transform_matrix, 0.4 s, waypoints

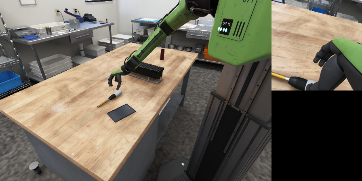R 305 -575 82, 32 12 -94, 40 -92 1, 52, tips 15 14 124, 24 80 125, 6 81 126, -10 40 66. Base. Camera 537 279 606, -35 -77 -54, -91 42 0
matrix: 0.860 0.396 0.321 0.305 0.376 -0.918 0.125 -0.575 0.344 0.013 -0.939 0.082; gripper: 0.052; thumb: 0.015 0.014 0.124; index: 0.024 0.080 0.125; middle: 0.006 0.081 0.126; ring: -0.010 0.040 0.066
base: 0.000 0.000 0.000

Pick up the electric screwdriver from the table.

matrix: 0.839 0.423 0.343 0.293 0.378 -0.906 0.193 -0.567 0.393 -0.032 -0.919 0.062; thumb: 0.015 0.013 0.124; index: 0.024 0.080 0.126
base: 0.000 0.000 -0.001
